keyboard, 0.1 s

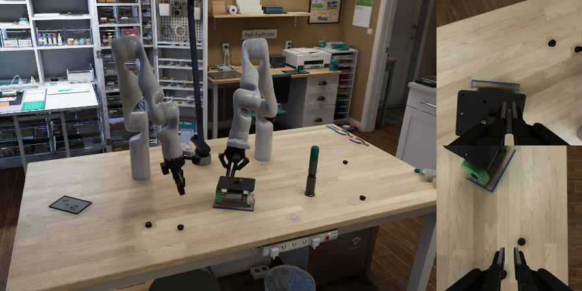R -135 733 1305, 15 99 6, 35 0 -94, 15. L 59 714 1403, -17 99 -1, -99 -17 1, 6. Camera 891, 0 39 92, 100 -1 0

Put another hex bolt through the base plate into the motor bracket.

R> a4 r1 s1 k1 j2 L> d7 f5 w7 e2 l2 x6
